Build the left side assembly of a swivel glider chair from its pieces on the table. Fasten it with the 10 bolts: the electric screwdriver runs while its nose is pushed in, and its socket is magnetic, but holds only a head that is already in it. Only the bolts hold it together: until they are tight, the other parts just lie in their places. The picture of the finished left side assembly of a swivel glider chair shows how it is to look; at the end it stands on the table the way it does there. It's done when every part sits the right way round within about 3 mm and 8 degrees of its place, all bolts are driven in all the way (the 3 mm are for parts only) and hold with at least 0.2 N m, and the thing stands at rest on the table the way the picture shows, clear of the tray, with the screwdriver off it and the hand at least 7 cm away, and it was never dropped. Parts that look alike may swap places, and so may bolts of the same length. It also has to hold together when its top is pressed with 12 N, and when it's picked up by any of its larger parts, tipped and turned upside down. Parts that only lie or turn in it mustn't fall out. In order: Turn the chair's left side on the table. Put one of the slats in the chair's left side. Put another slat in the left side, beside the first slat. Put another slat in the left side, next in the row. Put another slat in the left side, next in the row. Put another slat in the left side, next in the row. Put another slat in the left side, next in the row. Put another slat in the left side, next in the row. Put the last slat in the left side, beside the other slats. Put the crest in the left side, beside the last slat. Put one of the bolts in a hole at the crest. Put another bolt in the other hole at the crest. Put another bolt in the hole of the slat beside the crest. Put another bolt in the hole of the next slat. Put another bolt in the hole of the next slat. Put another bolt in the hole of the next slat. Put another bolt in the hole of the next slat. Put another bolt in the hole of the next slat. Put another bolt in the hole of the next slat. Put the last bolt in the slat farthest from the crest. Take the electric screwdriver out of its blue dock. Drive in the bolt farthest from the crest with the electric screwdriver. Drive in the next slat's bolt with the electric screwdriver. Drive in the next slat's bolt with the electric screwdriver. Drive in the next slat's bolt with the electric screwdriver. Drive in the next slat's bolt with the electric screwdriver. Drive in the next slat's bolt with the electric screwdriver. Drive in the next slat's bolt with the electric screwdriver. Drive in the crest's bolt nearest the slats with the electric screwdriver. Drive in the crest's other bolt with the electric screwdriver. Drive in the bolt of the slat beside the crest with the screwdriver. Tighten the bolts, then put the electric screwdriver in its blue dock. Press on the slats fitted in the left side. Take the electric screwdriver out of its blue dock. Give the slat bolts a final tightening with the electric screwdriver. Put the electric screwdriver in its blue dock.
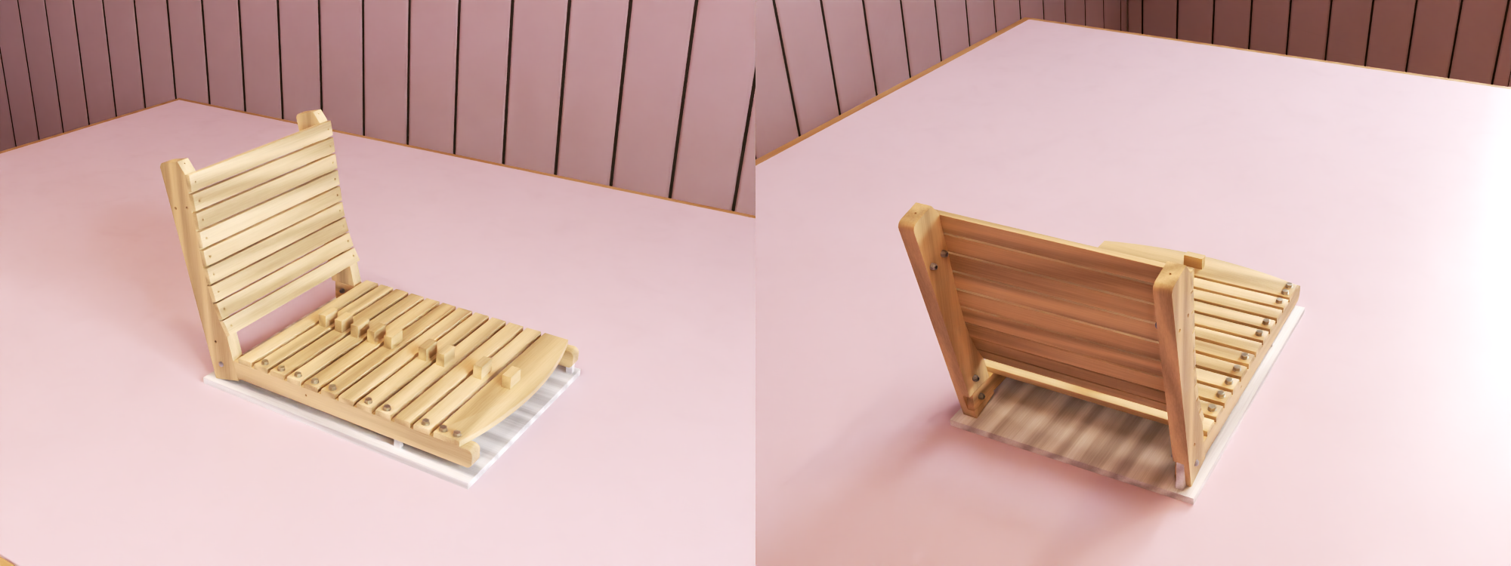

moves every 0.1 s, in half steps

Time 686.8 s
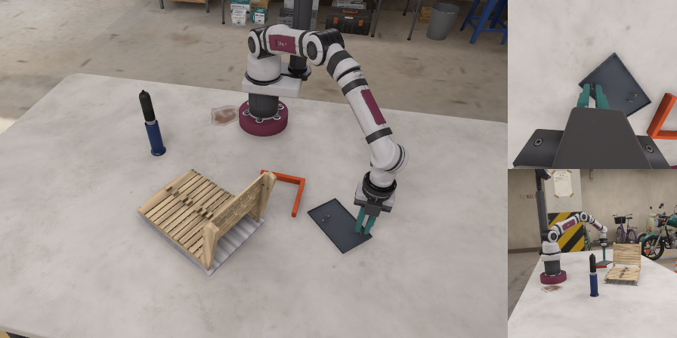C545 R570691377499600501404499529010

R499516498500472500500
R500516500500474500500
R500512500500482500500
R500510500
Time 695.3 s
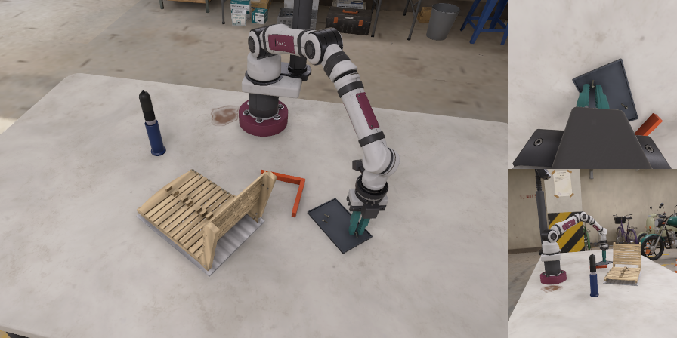C545 R567695379499600501400499498012

R500502500500500500497
hold
R500502500500500500497
R500502500500500500497
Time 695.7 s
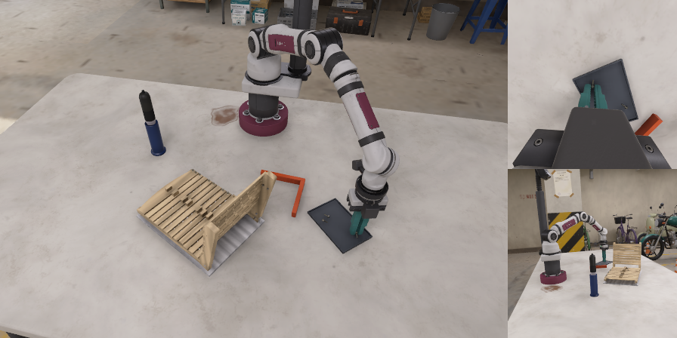C545 R567695379500600501400500498007

hold
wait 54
R498494501
R496486501501498502500
R483472506505490509500
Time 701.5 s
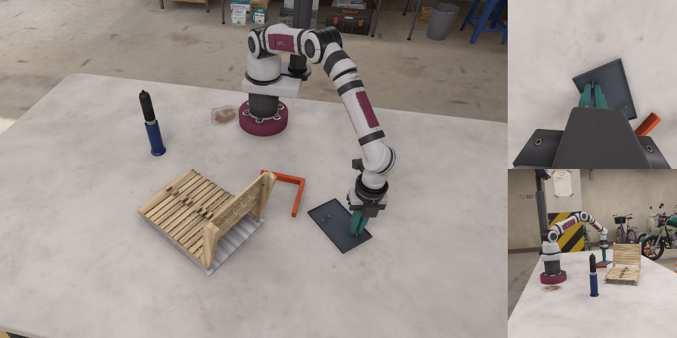C545 R567694379499600501400499498006

R467460515509480518500
R444456526515468527500
R425462533521460533500
R409470537526458539500
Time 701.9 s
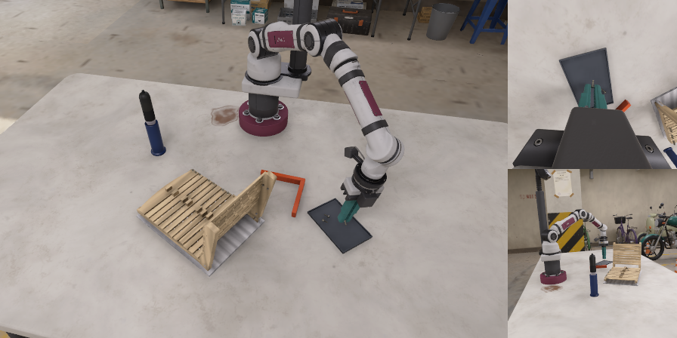C545 R557686383483598508404485477006

R403478537528458540500
R401482538529458542500
R402484540531458542500
R404480539534458543500
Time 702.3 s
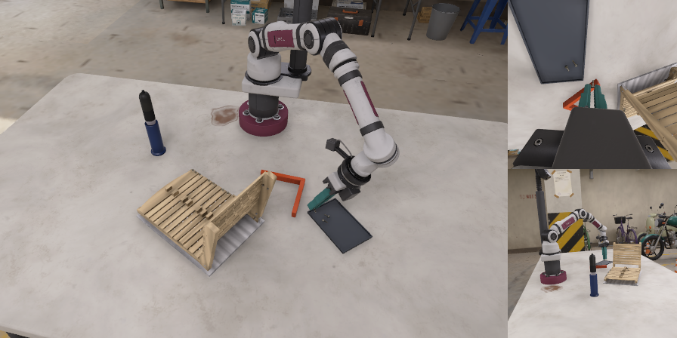C545 R537682391453587517422469446006

R404478535534458543500
R405478532534460543500
R405478532535460542500
R406478530536460544500
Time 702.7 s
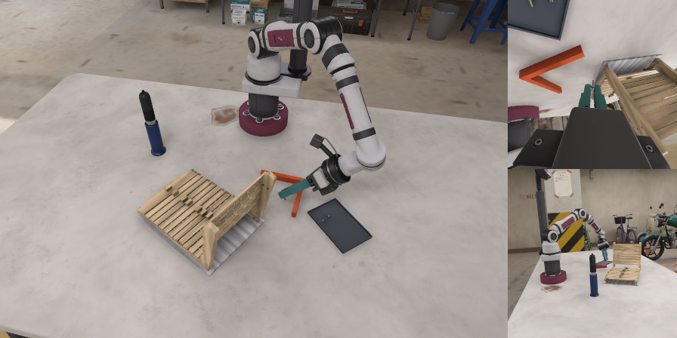C545 R518677398427566518450467420006

R406478523537460546500
R408484518539462545500
R411490515538462543500
R419502512537464541500
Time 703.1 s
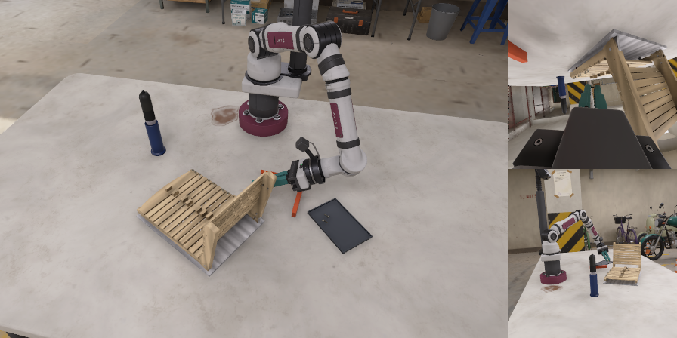C545 R499674402408538509483481403006

R428514508535466536500
R446526506528472528500
R467536502518482519500
R485532499508490510500
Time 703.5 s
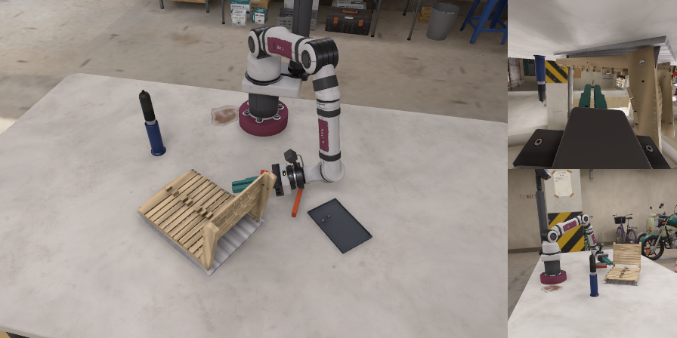C545 R488678403402518496504499400006

R493522498503496503500
R497510499
R500504500
hold
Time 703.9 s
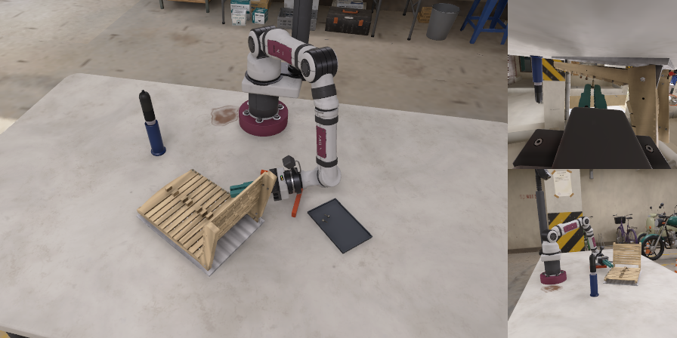C545 R487681402402517495506500400006

hold
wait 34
R500502500
R500504500
R500506500
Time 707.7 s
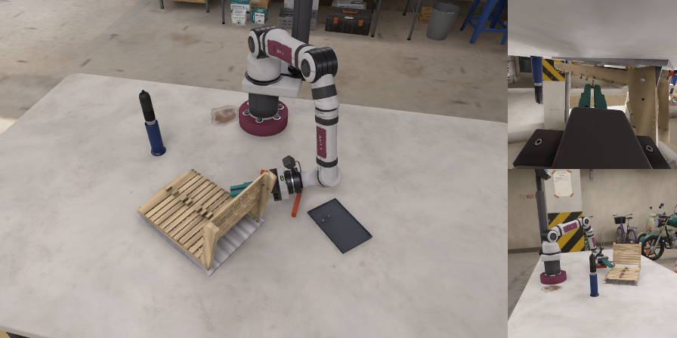C545 R487682402402517494506500400006

R500506500
R500506500
R500506500
hold
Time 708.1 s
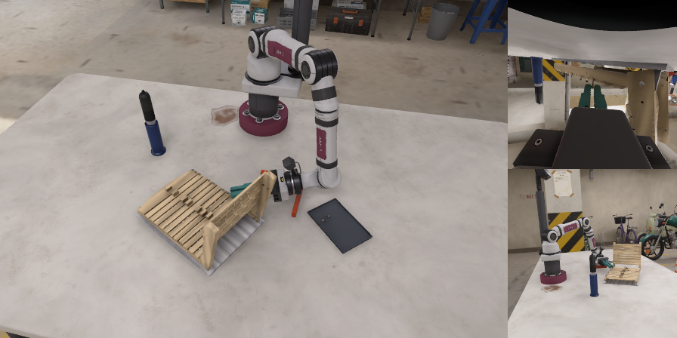C545 R487683402402516495506500400006

hold
hold
hold
hold
hold
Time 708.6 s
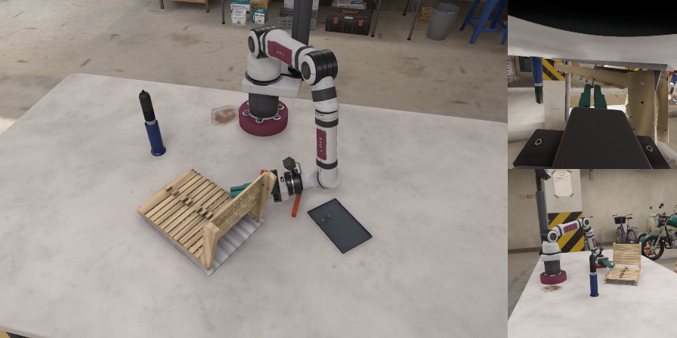C545 R487683402401516494506500400006

hold
hold
hold
hold
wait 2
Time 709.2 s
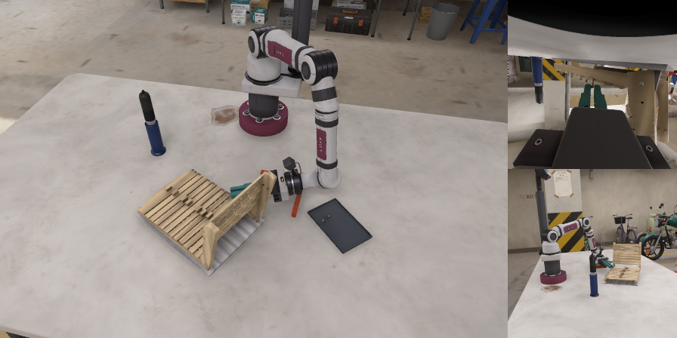C545 R487683402401516494506500400006

hold
hold
R500504500
R502502499
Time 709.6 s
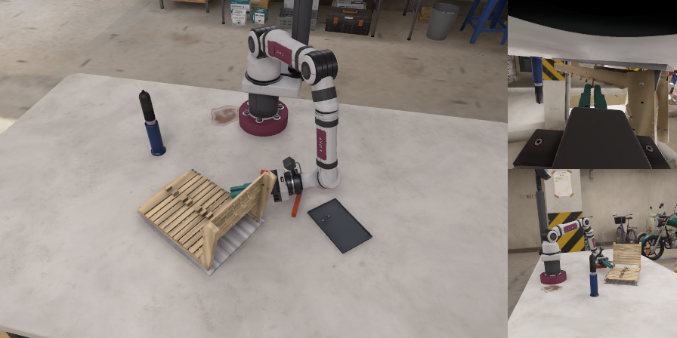C545 R487683402401516494506500400006

hold
hold
R502504499
R502506499
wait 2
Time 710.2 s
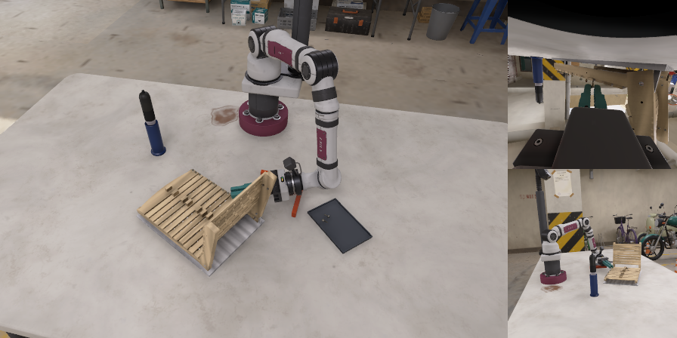C545 R488683402401516495506500400006

hold
hold
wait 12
R500502500
hold
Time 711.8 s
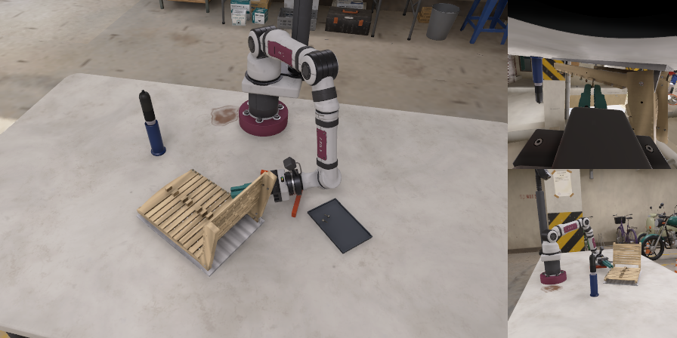C545 R488683402401516494506501400006

hold
R501504502
hold
R501506502
hold
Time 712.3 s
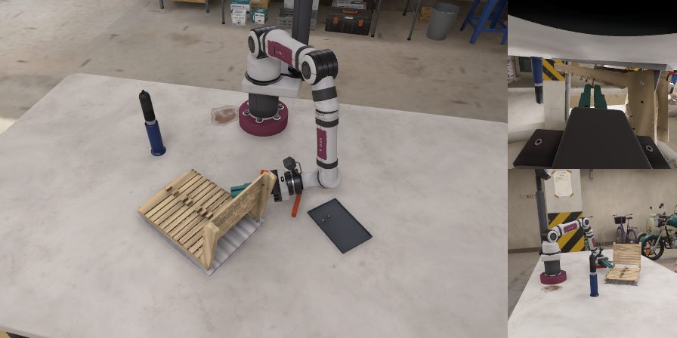C545 R488683403401516494506500400006

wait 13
R500504500
hold
R500502500
hold
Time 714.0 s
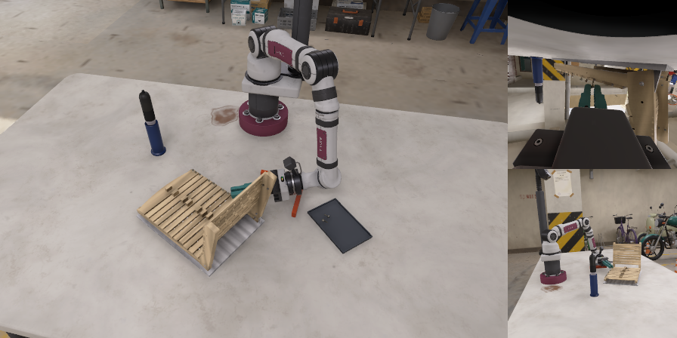C545 R488683403401516494506500400006

R498502501
R498504501
R500506500
hold
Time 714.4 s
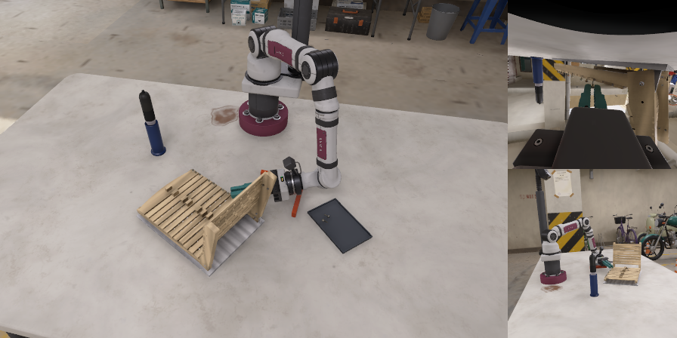C545 R488683403401516494506500400006

hold
hold
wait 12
R500504500
R500502500
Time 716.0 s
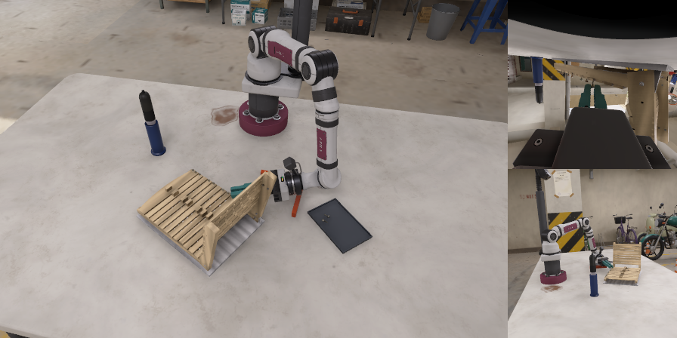C545 R488683403401516494506500400006

hold
R499502498
hold
R501504497
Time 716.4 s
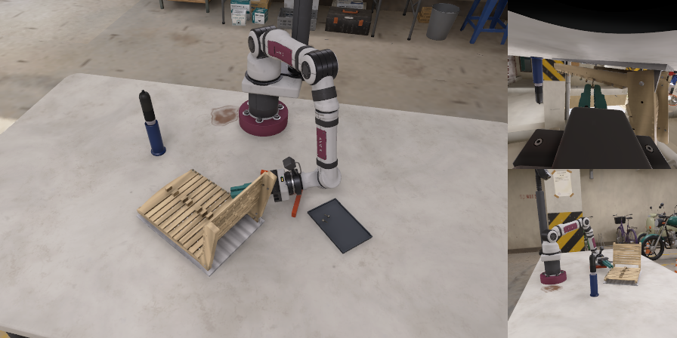C545 R487683403401516495506500400006

R501506497
hold
hold
hold
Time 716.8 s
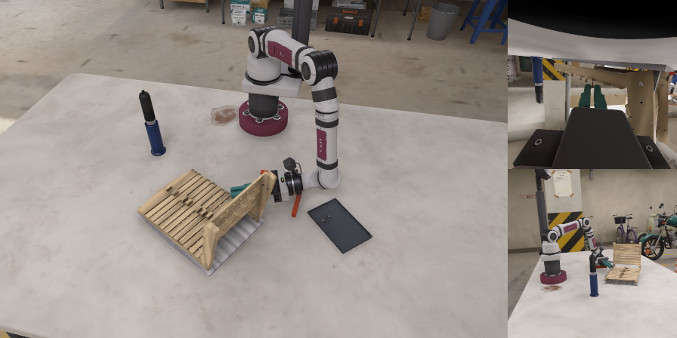C545 R488683402401516495505501400006

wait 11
R500504500
R500502500
hold
R499502498
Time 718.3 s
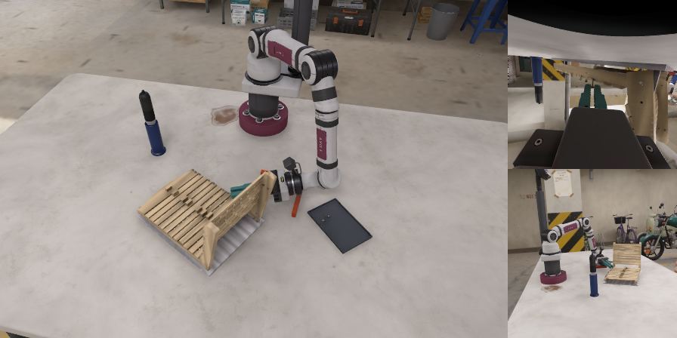C545 R488683402401516494506500400006

hold
R499504498
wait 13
R500502500
hold
R499502503
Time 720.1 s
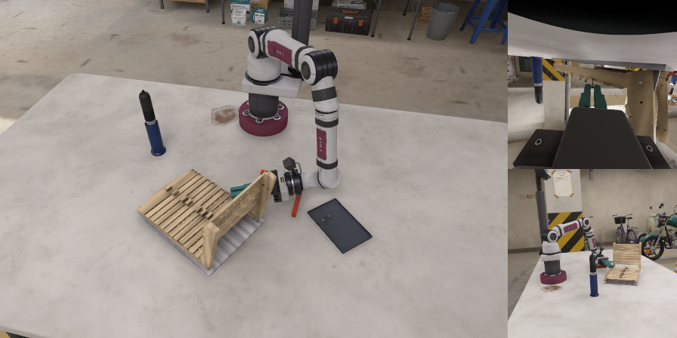C545 R487683402401516494506500400006

R500502504
R499504503
R501506502
R500506500
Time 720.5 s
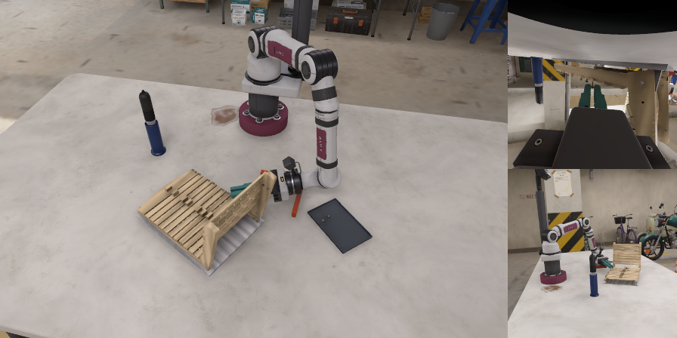C545 R487683403401516494506500400006

hold
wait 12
R500504500
R499502498
R497502499
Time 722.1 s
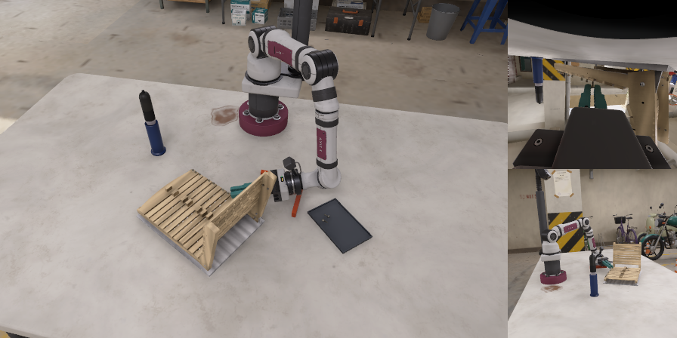C545 R487683403401516495506500400006

hold
hold
R497504499
hold
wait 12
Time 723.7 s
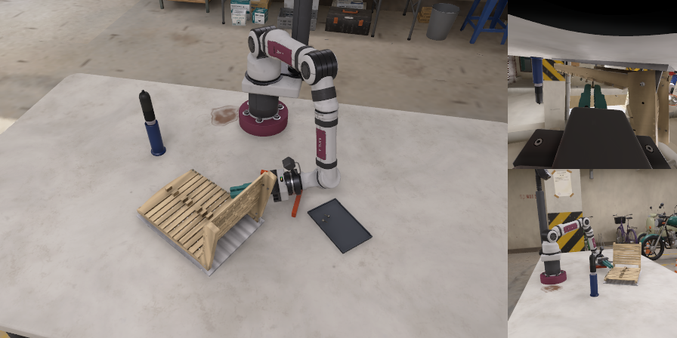C545 R487683403401516495506500400006

hold
hold
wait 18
R500500500
R500494500
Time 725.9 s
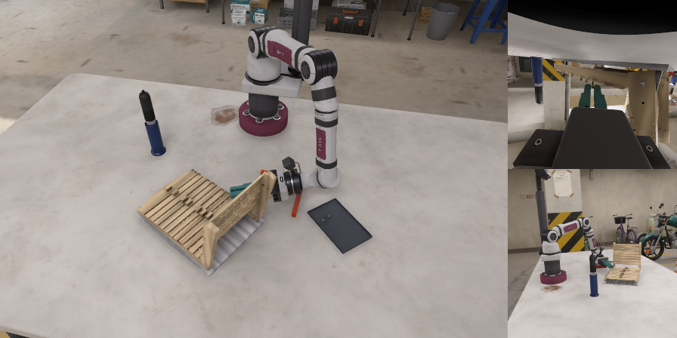C545 R487683403402516494506500400006

R507482502500504494500
R520474501497508486500
R540472499490514474500
R561476496486520465500
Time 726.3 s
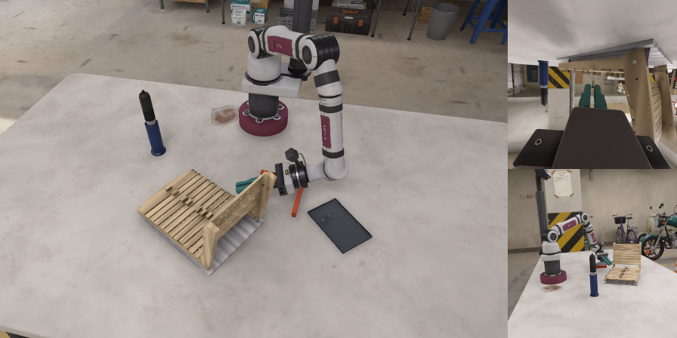C545 R493678403404529500499496400006

R579486487485526454500
R592496477482526449500
R597508469480526448500
R598516465480524448500
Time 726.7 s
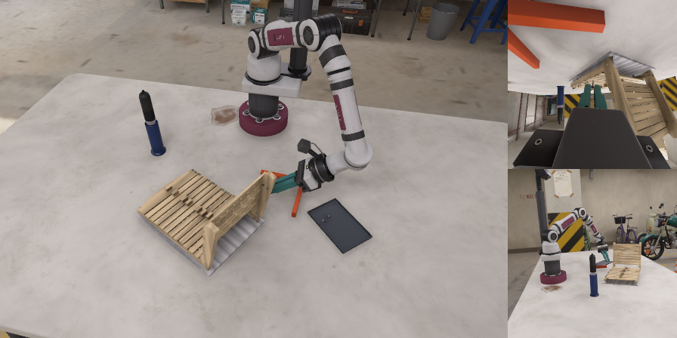C545 R511678398421560510478487403006

R598520460480524448500
R599520457479524446500
R601520455480524448500
R599520451480524448500
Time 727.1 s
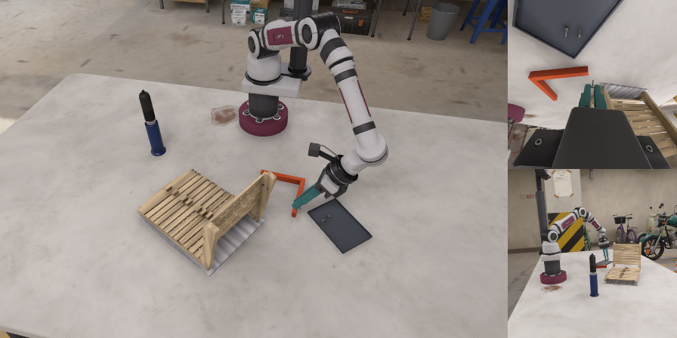C545 R531682389449585511457486411006

R599520451480524448500
R596520450480524448500
R591526452482524447500
R583532455483524451500
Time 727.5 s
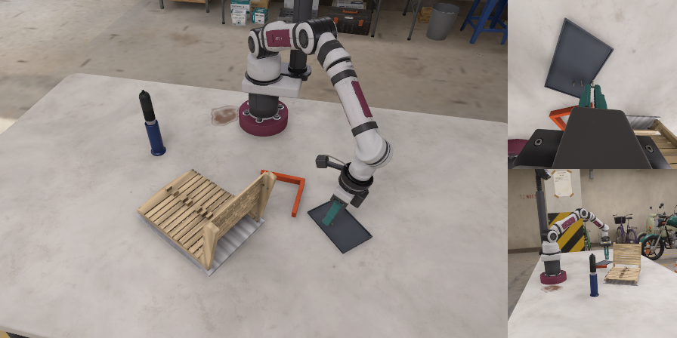C545 R550687380482598505439493421006

R565536464487518462500
R546536474492512473500
R523530487495508482500
R507522495
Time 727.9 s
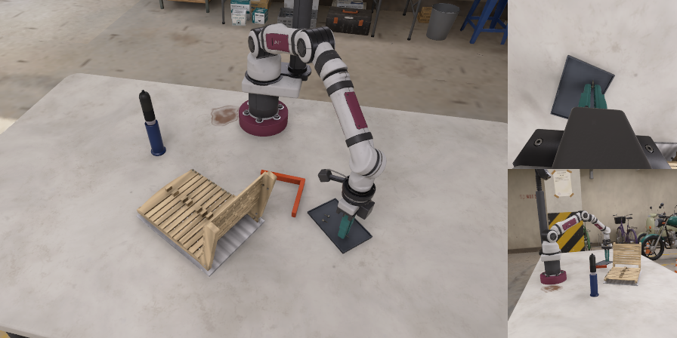C545 R558693376499600501432500427006

R500516500
R500512500
hold
R499502498500500500505
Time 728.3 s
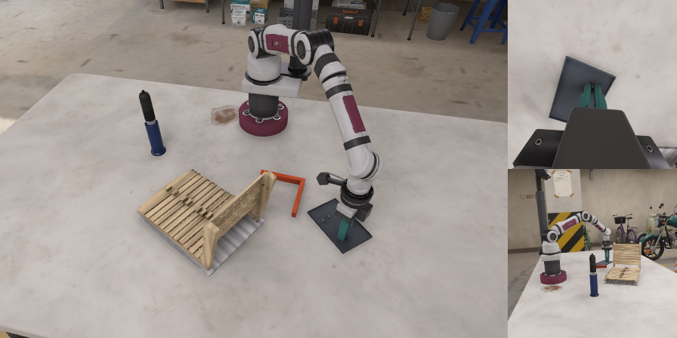C545 R558695376499600501432500427006

hold
R498500501
hold
hold
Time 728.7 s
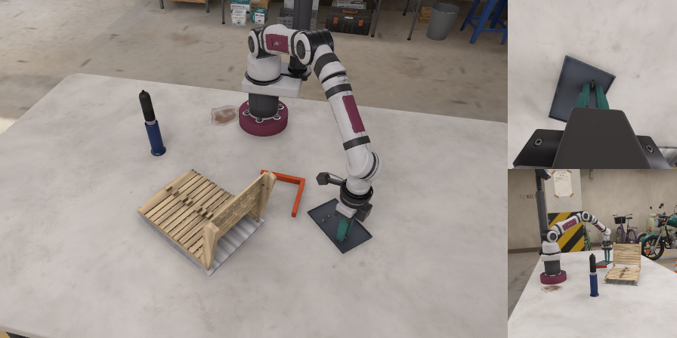C545 R558695376499600501432500427011

R500496500
R500494500
R500494500
R500496500
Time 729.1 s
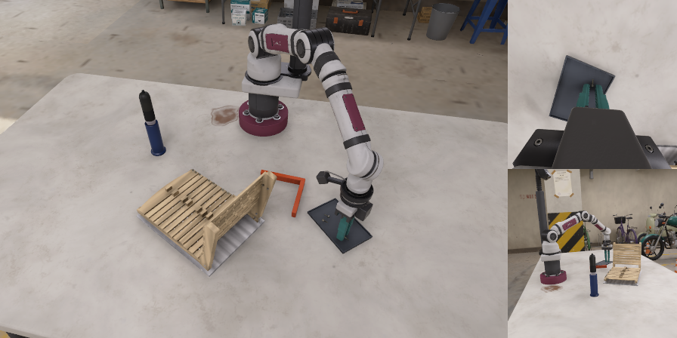C545 R558694376499600501432500427011

hold
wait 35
R500498500
R500494500
R500490500
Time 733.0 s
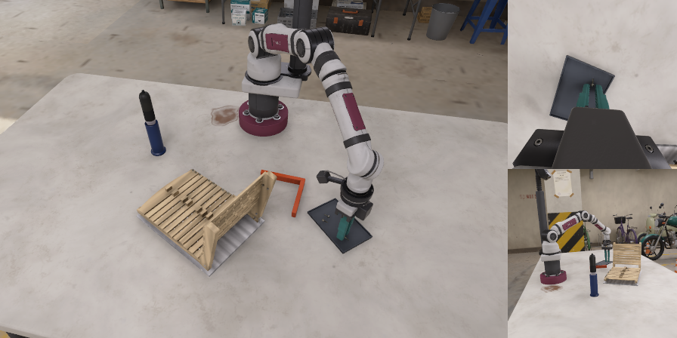C545 R558693376499600501432500427011

R500488500
R502488499
R502490499
R502492499
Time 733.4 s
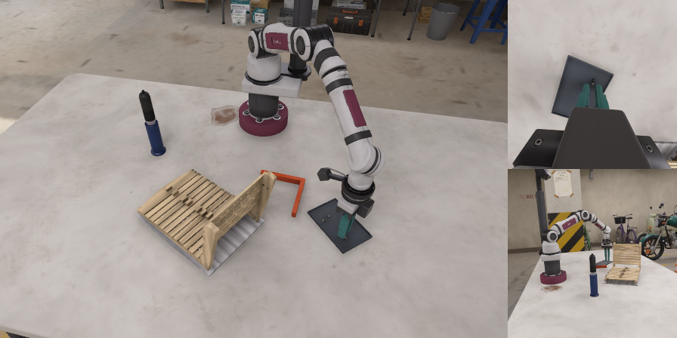C545 R558691376499600501432500427011

R500496500
hold
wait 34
R500502500
R500506500
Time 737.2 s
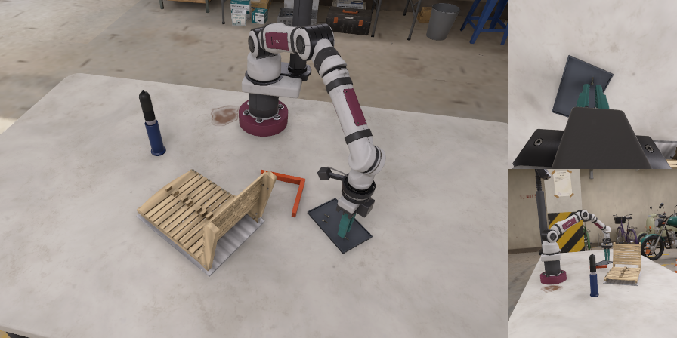C545 R558691376499600501432500427011

R500512500
R501518502500502500500
R501518502
R500514500
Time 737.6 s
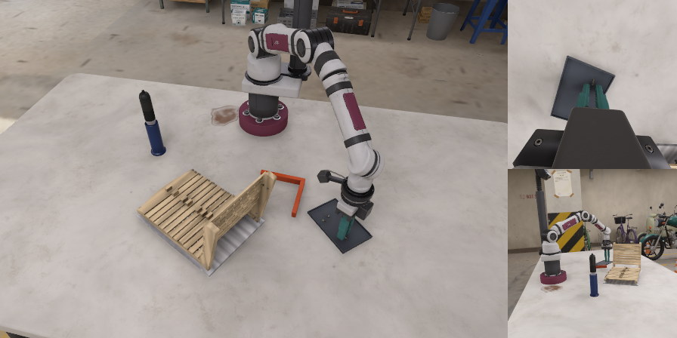C545 R558694376499600501431500427011

R500508500
R498506501
hold
hold
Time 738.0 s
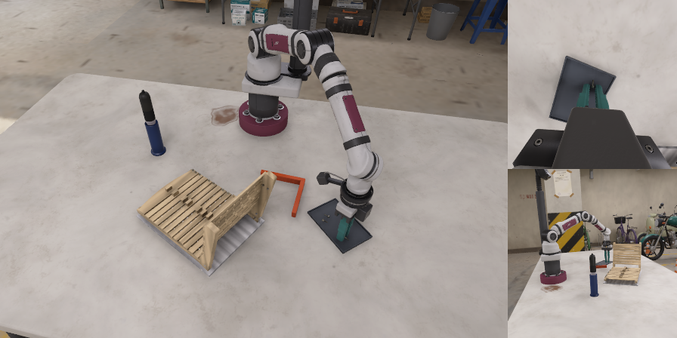C545 R558695376499600501431500427011

R500502500500500500497
hold
R500502500500500500497
hold
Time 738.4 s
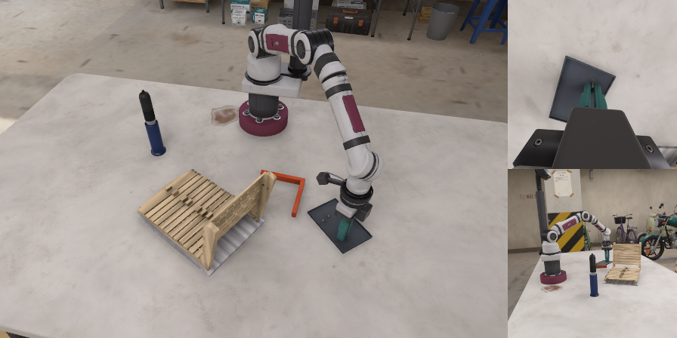C545 R558695376499600501431500427006

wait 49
R500500500
R498494501501500502500
R494484502500498504500
R476466511503492514500
R455452524508486527500
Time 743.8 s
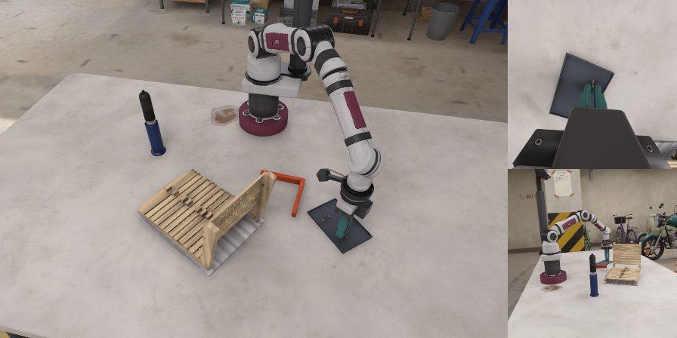C545 R556692377495600501433498426006

R430450535513480540500
R410458545515476550500
R397468550517476556500
R394474554520476557500
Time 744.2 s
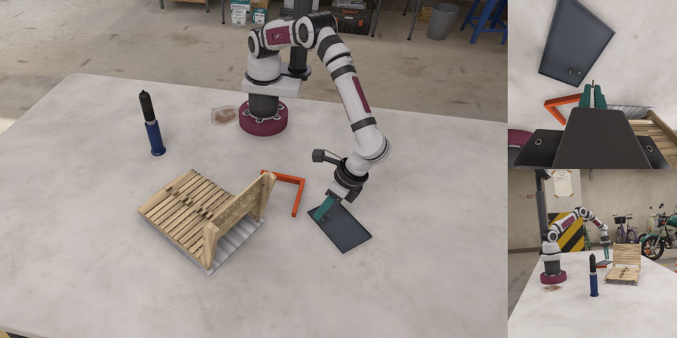C545 R540683385465593507448487416006

R394476554522476558500
R394474554522476558500
R393474552523476560500
R394474547523474560500
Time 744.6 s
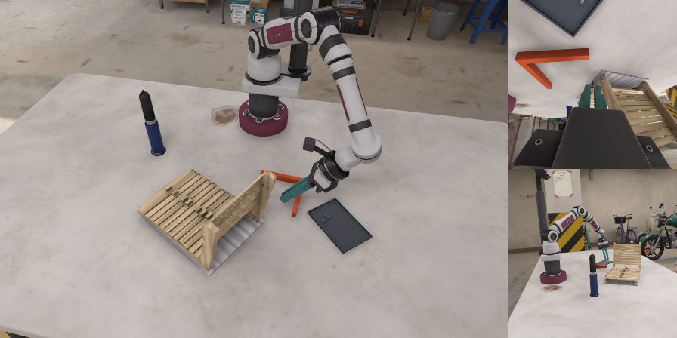C545 R518678396431572510469484406006

R397476538523474560500
R397480529523474560500
R403494520522474558500
R411508513521474554500
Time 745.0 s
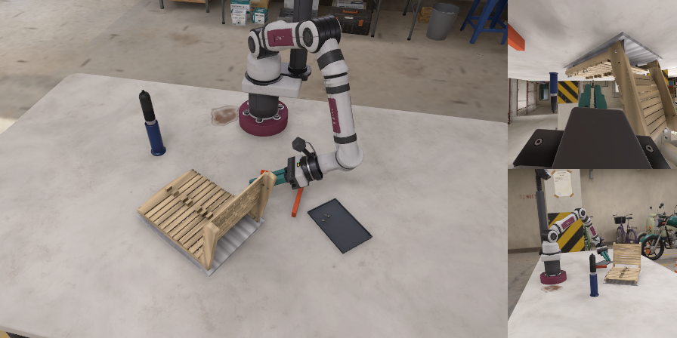C545 R498674402408538504492491401006

R430524508516478541500
R455536505511484528500
R477534502506490515500
R492524501
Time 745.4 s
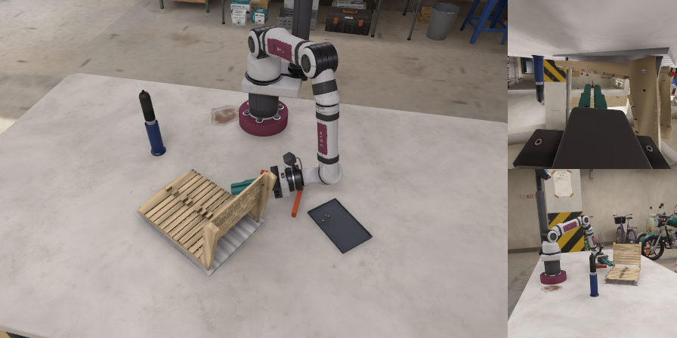C545 R488680403402517495505500400006

R498512501
hold
hold
hold
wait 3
